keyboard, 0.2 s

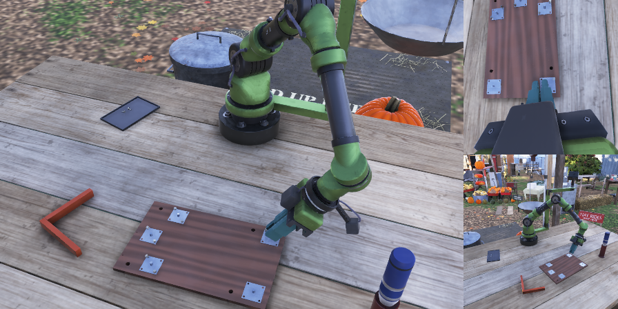R 78 695 599, -56 82 10, 17 0 98, 7. Camera 1502, -1 64 77, 100 1 0

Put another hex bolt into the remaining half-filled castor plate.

> d2 f8 s1
